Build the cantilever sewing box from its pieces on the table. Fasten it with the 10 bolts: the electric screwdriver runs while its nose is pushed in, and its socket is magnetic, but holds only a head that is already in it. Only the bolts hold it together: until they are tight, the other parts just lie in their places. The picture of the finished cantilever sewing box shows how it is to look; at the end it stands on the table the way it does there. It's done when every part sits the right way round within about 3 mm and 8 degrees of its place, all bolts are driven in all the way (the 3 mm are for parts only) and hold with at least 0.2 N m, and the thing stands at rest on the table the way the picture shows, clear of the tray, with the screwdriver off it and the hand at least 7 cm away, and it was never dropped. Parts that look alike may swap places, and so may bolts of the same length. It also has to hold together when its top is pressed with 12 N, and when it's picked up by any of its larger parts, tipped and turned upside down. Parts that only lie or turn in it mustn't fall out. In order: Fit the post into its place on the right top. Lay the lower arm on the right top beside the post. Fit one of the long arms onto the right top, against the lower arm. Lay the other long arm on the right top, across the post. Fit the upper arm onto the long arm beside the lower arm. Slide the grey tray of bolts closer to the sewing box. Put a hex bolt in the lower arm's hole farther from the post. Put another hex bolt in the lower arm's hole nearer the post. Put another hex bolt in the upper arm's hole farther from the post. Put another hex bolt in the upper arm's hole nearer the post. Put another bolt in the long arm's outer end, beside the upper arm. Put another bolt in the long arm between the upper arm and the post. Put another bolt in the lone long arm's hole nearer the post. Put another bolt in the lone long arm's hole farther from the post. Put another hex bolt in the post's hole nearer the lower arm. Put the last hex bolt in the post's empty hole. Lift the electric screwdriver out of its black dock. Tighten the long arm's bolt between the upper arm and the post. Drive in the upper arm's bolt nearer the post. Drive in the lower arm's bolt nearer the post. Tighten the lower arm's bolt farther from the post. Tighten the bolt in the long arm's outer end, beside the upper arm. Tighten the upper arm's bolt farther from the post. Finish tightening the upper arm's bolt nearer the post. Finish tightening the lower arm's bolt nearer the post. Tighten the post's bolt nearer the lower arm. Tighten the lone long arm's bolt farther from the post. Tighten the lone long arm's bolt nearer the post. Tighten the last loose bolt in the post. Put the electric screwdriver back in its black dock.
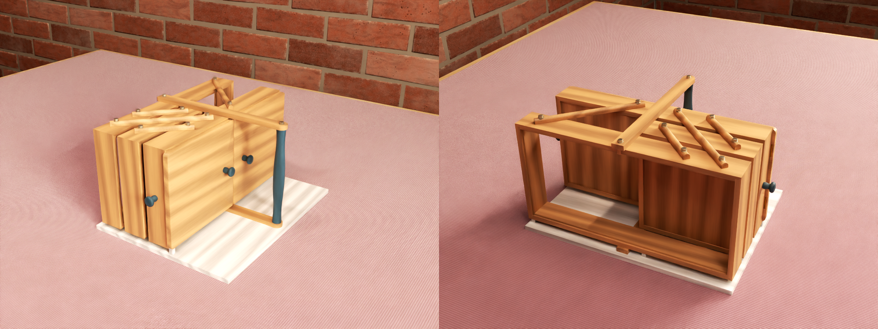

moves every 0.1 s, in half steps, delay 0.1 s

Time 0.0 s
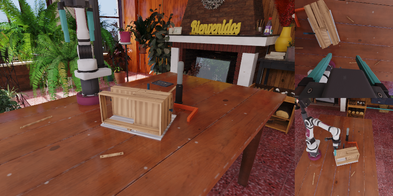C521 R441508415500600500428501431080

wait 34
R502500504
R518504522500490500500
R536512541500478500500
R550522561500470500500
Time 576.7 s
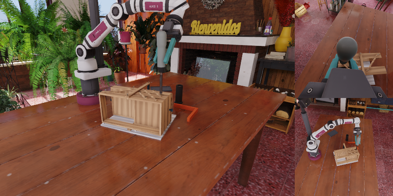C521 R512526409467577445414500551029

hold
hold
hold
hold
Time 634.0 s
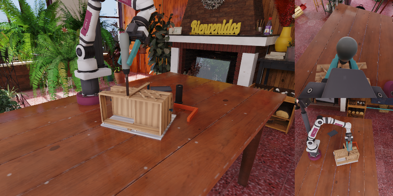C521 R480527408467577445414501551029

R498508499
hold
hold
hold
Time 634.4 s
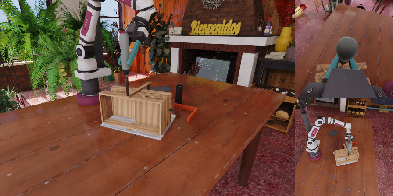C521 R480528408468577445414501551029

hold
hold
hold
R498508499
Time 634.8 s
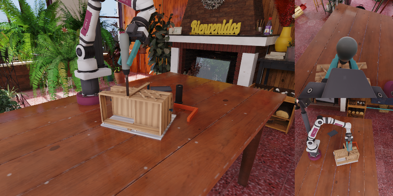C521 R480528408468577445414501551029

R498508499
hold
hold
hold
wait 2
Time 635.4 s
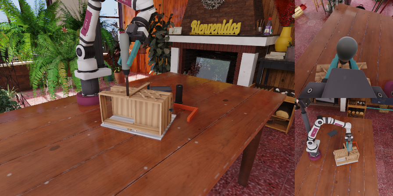C521 R480528408468577445414501551029

hold
hold
hold
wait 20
R500508500
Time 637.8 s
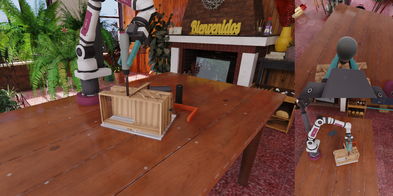C521 R480528408468577445414501551029

hold
hold
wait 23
R499508497
hold
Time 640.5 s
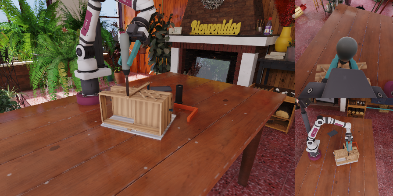C521 R480528408467577445414501551029

R499490497
R498462499
R491456504
R479468513
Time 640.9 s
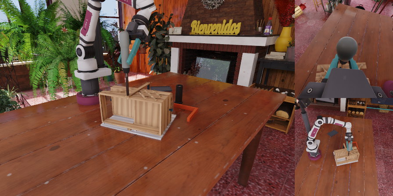C521 R480525407468577445414501551029

R461490524
R445498533
R433500540
R428500542
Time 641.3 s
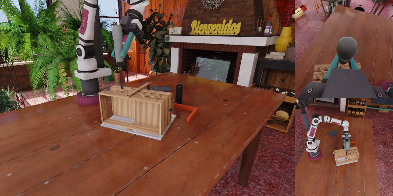C521 R472521412468577444414501551029

R434500539
R447498532
R461498524
R472498516
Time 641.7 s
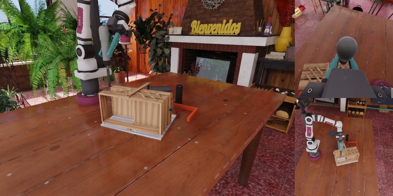C521 R458521420468577444414501551029

R485498510
hold
hold
R500500500
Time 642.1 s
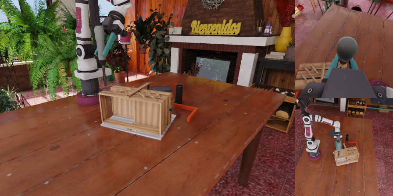C521 R456521422468577445414501551029

hold
R500498500
hold
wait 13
R500502500
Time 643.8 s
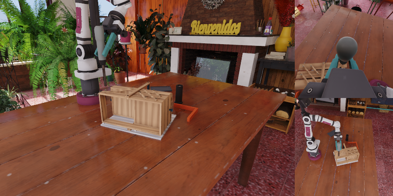C521 R456521422468577445414501551029

R498510499
R498514499
R500514500
R500510500
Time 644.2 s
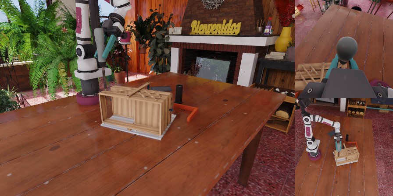C521 R455524422467577445414501552029

R500508500
R500506500
R502504501
hold
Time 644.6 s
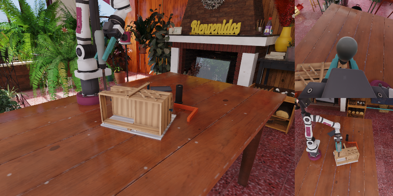C521 R455525421467577445414501551029

hold
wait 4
R499504502
R499508502
hold
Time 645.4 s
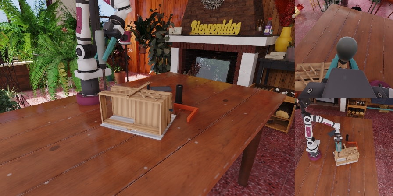C521 R455525422467577445414501551029

hold
hold
R500504500
hold
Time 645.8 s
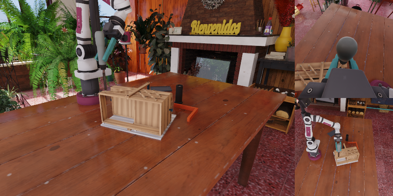C521 R455526422467577445414500551029

R500506500
hold
hold
hold
hold
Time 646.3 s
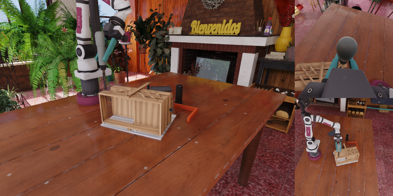C521 R455526422467577445414500551029

R500506500
hold
hold
hold
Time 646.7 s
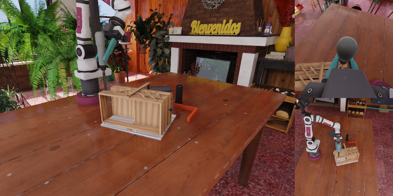C521 R455526422467577445414500551029

hold
hold
hold
hold
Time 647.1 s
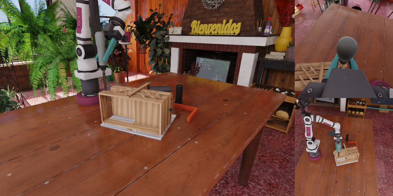C521 R455527422467577445414500551029

hold
hold
hold
R498506499
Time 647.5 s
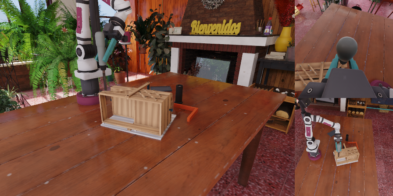C521 R455527422467577445414500551029

hold
hold
hold
R500506500
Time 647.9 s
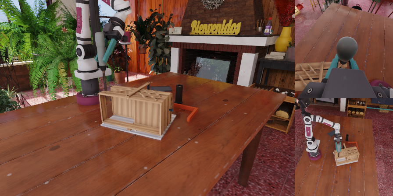C521 R455527422467577445414501551029

hold
R498506499
R498506499
hold
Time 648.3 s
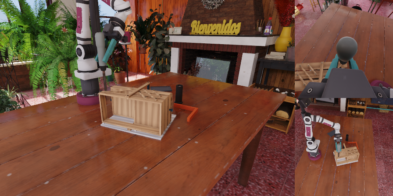C521 R455527422467577445414500551029

R500506500
hold
hold
R498506499
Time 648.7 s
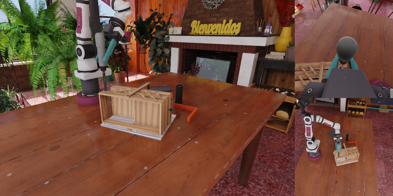C521 R455527422467577445414500551029

hold
hold
hold
R500506500
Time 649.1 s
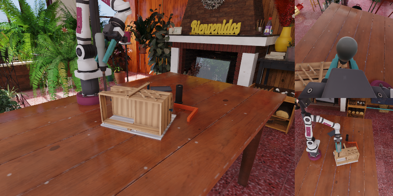C521 R455528422468577445414501551029

hold
hold
R498506499
hold
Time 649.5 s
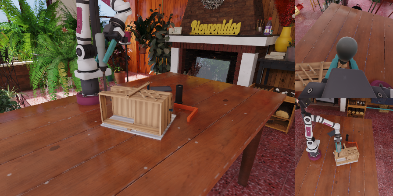C521 R455528422467577445414500551029

hold
hold
R498506499
hold
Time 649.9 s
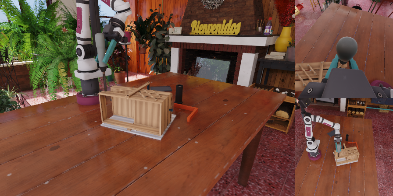C521 R455528422468577445414501551029

R500506500
R500506500
hold
R498506499
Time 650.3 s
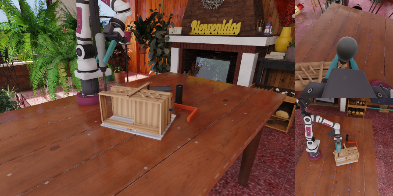C521 R455528422468577444414500551029

hold
hold
hold
R498508499
hold
R498506499
hold
hold
R498508499
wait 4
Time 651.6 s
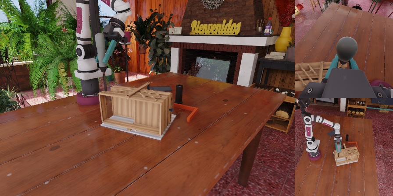C521 R455528422468577445414501551029

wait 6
R498506499
R498498499
R498470499
R503450502
R518458508
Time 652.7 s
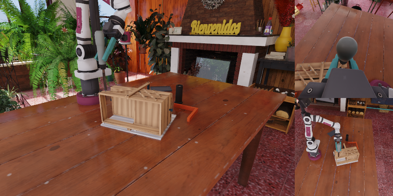C521 R455524422468577445414501551029

R536480514
R557496521
R572500527
R582502530
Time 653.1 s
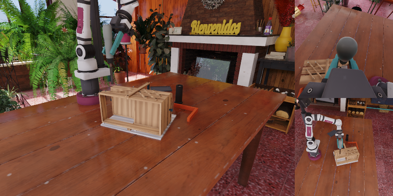C521 R464520426467577445414500552029

R580502529
R566500526
R549500519
R536500514
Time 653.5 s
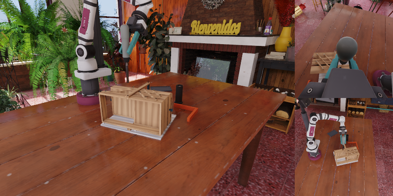C521 R479520431467577445414500552029

R525500509
R511498504
hold
hold
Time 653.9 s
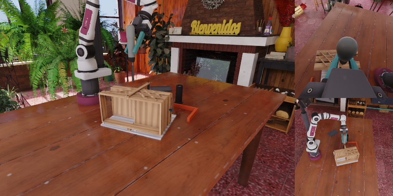C521 R483521433467577445414501552029

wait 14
R500500500
R501508498
R501516498
R500518500
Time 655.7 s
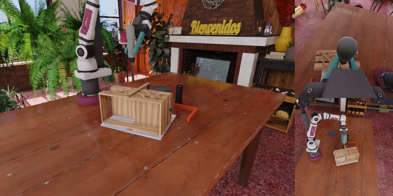C521 R483521433468577445414501551029

R500512500
R502508501
R500508500
R501506503
